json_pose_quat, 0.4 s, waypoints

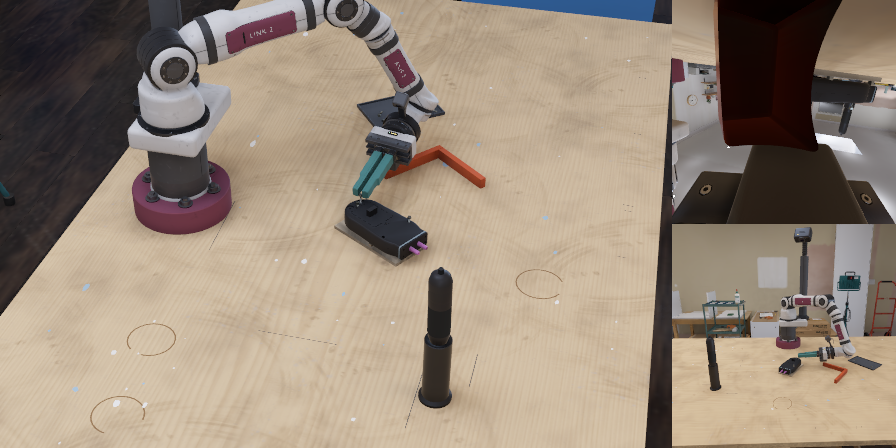R 313 47 58, -19 -97 -16, 98 -19 -1, 6. Camera 686 -1460 1160, -21 77 -60, 96 26 -1
{"arm": {"position": [0.313, 0.047, 0.058], "rotation": [0.409, 0.587, 0.488, -0.500], "gripper": 0.006}}

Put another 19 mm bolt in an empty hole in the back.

{"arm": {"position": [0.313, 0.048, 0.051], "gripper": 0.000}}
